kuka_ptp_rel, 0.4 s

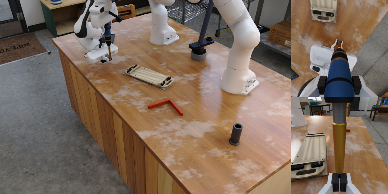R joints 5 41 -6 115 79 90 23, 562 -170 96, -17 97 -14, 98 18 0, 2. L joints 37 36 13 73 -8 74 -11, 561 -163 292, -1 3 -100, 88 47 0, 37. Camera 1173 1180 917, -43 -67 -60, -84 55 -2

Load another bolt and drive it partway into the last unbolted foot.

R: GRIP(0.0)
L: PTP_REL {A1 -0.47, A2 0.17, A3 0.75, A4 -0.20, A5 -0.52, A6 0.26, A7 -4.80}
L: GRIP(0.0)
